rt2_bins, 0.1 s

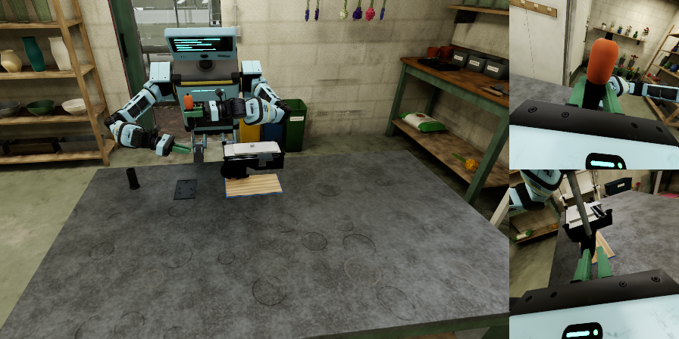R 585 -91 962, 16 96 -25, 99 -17 -1, 12. L 590 -70 1138, 9 -100 0, -100 -9 0, 29. Base. Camera 1752 76 1593, -84 9 -54, 11 99 0

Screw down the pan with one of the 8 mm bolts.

0 128 128 127 127 133 126 228 128 132 128 128 128 130 254 128 128 128
